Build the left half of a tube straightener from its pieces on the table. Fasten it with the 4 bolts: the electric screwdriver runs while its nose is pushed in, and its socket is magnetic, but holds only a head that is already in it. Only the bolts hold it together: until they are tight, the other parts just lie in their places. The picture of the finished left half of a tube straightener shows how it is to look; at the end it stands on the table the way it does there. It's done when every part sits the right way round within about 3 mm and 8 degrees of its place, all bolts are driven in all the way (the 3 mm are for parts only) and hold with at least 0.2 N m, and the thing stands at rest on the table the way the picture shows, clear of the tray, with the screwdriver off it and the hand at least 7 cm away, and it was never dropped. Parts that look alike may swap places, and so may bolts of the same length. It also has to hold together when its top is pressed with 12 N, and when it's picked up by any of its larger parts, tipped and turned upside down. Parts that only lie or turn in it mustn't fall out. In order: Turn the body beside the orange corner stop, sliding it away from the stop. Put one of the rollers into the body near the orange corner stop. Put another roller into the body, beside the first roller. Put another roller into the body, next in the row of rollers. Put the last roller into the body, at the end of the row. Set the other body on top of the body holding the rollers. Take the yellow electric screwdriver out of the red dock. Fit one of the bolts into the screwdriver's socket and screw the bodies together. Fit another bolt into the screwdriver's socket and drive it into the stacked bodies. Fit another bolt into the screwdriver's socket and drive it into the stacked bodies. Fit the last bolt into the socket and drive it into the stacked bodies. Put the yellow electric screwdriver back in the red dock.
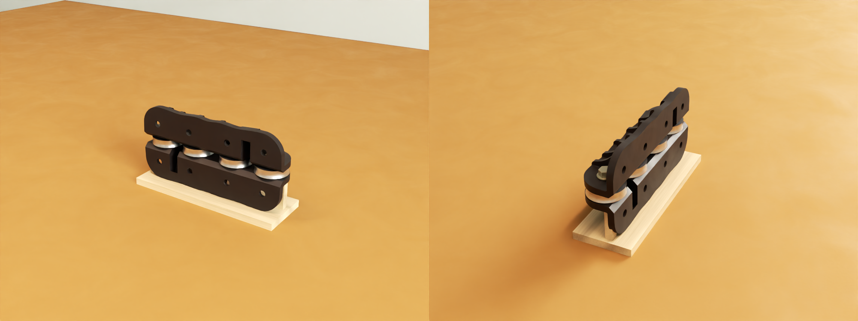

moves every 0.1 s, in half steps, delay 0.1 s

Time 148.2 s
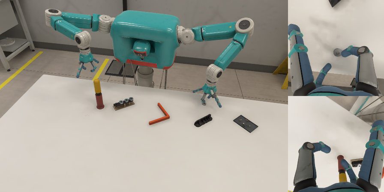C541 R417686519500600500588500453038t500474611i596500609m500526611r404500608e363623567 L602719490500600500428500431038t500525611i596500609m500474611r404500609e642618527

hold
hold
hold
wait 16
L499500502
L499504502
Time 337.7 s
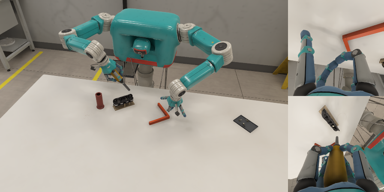C541 R466669478546586522571450550029t500481623i521500622m500522622r479500623e397634521 L548709463505593536430529435000t500507605i582500619m500497603r415500617e600630477

R486498489517528486500i466499476r534499477 L599496496494554511500
R486496489517528486500i466499476r534499477 L601496497494554511500
R485496490517530486500i466499476r534499477e480512515 L601494497494554511500r496500497
R483496489515530484500i466499477r534499477 L602496496494554511500r497500497
R483496489515530484500i466499477r534499477 L602498496494554511500i503500497
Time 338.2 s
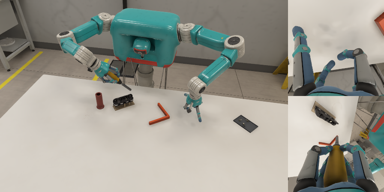C541 R463669474563575519572434520028t500481623i521500622m500522622r479500623e392639524 L576709461512596526405518476013t500513611i592500613m500487611r406500611e618626488

R485498487517528486500i466499477r534499477 L603498497494554511500r497500497
R486496489517528486500i466499477r534499477 L603496497494554511500i503500497r498500498
R485496490515530484500i466499477r534499477 L603498497494552511500
R485496490515530484500i466499477r534499477 L602498496493554512500
R485498490516528487500i466499477r534499477 L603496494493554512500r498500498
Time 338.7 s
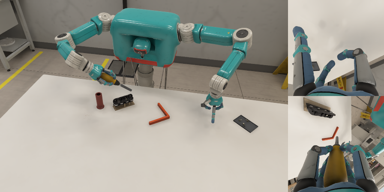C541 R459669470577563510563423490028t500481623i521500622m500522622r479500623e387644529 L603709459512598515403508524013t500514611i591500613m500487611r407500611e632623503

R488496490517528486500i466499477r534499477e480510518 L605496495494554511500
R489494491513524487500i466499477r534499477 L603498497494554511500
R493496496i466499477r534499477 L602498498494554511500r498500498
Ri466499477r534499477 L599498499494552511500
R500494503500500500500i466499477r534499477 L595504498494550511500r498500498
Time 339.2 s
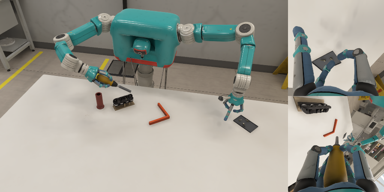C541 R456669467584554502552420471028t500481623i521500622m500522622r479500623e383647533 L631709457506600504426502567013t500514611i591500613m500487611r408500612e640620516

Ri466499477r534499477 L579512498495542509500r495500496
Ri466499477r534499477 L557524497496530505500e498506490
Ri466499477r534499477 L533532498497518503500
Ri466499477r534499477 L511530499
Ri466499477r534499477 L503522503500502500500
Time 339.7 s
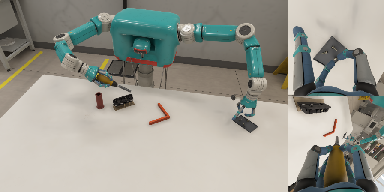C541 R456669467584554502552420471028t500481623i521500622m500522622r479500623e383647533 L647716456500600500448500585013t500514611i591500613m500487611r405500610e640621517

Ri466499477m499465476r534499477 L500508503
Ri466499477r534499477
Ri466499477r534499477
Ri466499477m499465476r534499477
Ri466499477m499465476r534499477
Ri466499477m499465476r534499477
Ri466499477m499465476r534499477
Ri466499477m499465476r534499477
Ri466499477m499465476r534499477
Ri466499477r534499477
Rt500526484i466499477r534499477
Ri466499477r534499477
Ri466499477r534499477
Ri466499477r534499477
Ri466499477r534499477
Ri466499477r534499477
Ri466499477r534499477
Ri466499477r534499477
Ri466499477r534499477
Ri466499477r534499477
Ri466499477r534499477
Ri466499477r534499477
Ri466499477r534499477
Ri466499477r534499477
Ri466499477r534499477
Ri466499477m499465477r534499477
Ri466499477m499465477r534499477
